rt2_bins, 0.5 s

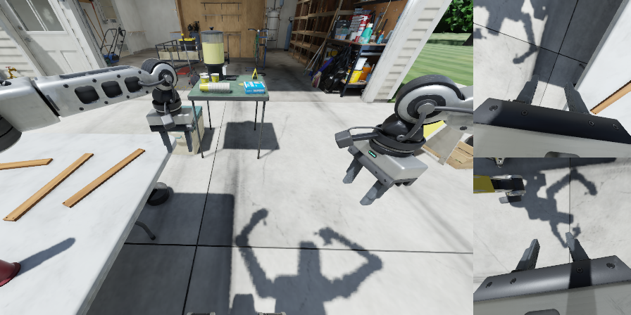R 364 -282 128, 0 0 -100, 99 11 0, 52. L 531 177 124, 0 0 -100, -7 100 0, 52. Base. Head 0 40. Camera 125 0 425, 77 0 -64, 0 -100 0

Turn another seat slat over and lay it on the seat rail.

0 138 141 128 128 129 138 134 121 147 128 128 128 137 134 185 136 185 128 128
